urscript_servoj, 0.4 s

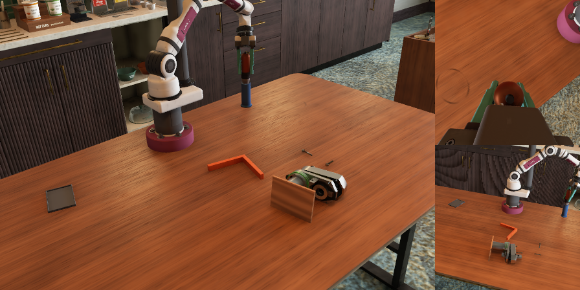R joints -104 43 78 -44 97 120, -36 398 152, 32 -29 -90, -65 -76 1, 36. Camera 1208 -676 737, -70 52 -49, 61 79 -5
servoj([-1.8111, 0.7513, 1.3571, -0.7680, 1.6870, 2.0865])
rq_move(140)

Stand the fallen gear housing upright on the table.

servoj([-1.8120, 0.7465, 1.3650, -0.7683, 1.6739, 2.0992])
rq_move(57)
